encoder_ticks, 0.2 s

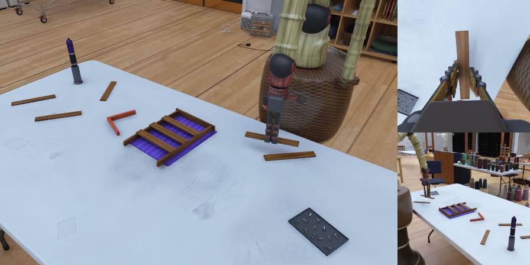R joints -40 8 42 114 4 16 78, 321 252 97, -1 1 -100, -66 -76 -1, 30. Torso joints 259. Base. Camera 941 1106 828, -29 -76 -58, -93 36 0
1593,2138,2528,3348,2089,2224,2933,30,259,0,0,2048

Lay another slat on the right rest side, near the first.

1678,2141,2528,3349,2041,2221,2927,25,259,0,0,2048
